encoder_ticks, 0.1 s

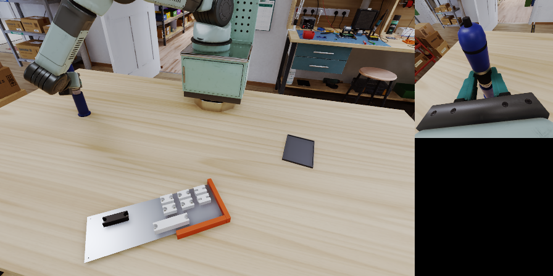R joints 27 70 -20 77 -41 69 -42, 268 -492 898, -77 -44 -46, -49 87 -1, 32. Camera 897 161 1247, -77 -16 -61, -23 97 3
2360,2845,1817,2920,1584,2835,1573,32

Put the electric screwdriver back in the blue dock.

2360,2845,1817,2920,1585,2833,1573,62
